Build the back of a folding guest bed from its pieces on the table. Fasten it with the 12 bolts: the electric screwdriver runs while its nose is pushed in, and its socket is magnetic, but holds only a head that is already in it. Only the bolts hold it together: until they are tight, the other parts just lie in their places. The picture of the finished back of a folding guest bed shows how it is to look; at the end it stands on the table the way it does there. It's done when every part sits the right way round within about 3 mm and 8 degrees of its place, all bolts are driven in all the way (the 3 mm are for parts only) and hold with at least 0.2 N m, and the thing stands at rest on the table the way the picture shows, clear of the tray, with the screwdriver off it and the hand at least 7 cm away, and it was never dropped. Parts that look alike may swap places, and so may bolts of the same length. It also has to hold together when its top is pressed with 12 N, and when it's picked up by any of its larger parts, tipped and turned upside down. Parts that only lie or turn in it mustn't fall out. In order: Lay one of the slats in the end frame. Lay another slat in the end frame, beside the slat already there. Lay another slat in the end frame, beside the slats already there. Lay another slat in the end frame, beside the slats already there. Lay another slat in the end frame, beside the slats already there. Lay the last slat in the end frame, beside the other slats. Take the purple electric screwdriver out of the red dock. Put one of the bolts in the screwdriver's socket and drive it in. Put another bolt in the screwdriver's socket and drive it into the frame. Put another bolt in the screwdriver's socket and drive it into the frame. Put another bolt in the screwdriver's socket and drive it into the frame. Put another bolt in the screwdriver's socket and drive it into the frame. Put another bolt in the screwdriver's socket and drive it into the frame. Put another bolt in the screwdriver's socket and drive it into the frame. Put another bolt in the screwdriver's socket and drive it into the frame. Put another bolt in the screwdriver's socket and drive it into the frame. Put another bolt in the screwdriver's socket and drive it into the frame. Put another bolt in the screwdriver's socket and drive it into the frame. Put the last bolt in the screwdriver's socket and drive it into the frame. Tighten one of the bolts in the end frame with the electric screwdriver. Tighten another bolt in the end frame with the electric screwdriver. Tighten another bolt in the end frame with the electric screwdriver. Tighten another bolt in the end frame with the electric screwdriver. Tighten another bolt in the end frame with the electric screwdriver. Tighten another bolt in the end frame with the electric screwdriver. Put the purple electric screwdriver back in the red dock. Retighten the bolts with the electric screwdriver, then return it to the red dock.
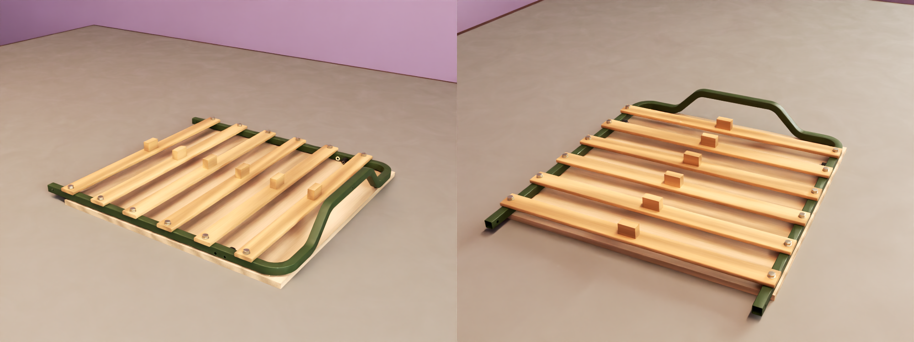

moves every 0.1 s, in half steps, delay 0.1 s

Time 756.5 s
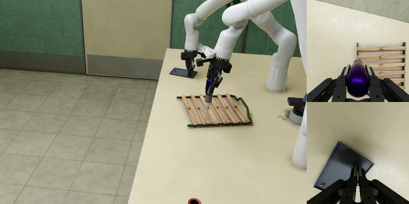C528 R550709735499600501522501402002e586574690 L559662598476597499488498599036e617540549

hold
hold
hold
L502506498
L500502498
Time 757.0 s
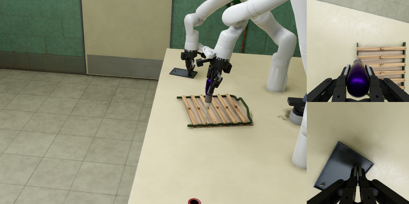C528 R550709735499600501522501402002e586574690 L559662598476597500488497599036e617540549

L500500500
L500498500
L500498500
Le493502495
hold
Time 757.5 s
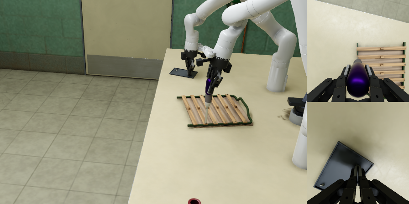C528 R550709735499600501522501402002e586574690 L558662598477597500488498599036e617540549

hold
hold
hold
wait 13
R502502500
R502488500
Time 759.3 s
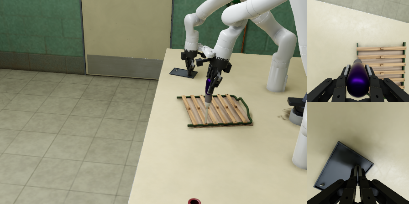C528 R550709735499600501522501402002e586574690 L558662598477597500488498599036e616541548

R500472500
R498454498498494502500
R500452498498488502500
R503462494496480502500
R505478489494470505500
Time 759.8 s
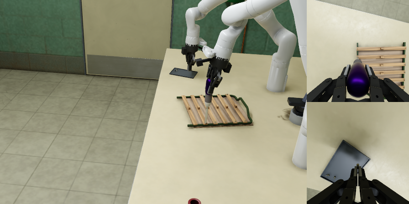C528 R551700735498600499527500404002e590569690 L558662598477597500488498599036e616541548

R505488489495466507500
R507494491495464507500
R507496487493464507500
R507498487493464507500
R505496487495464507500
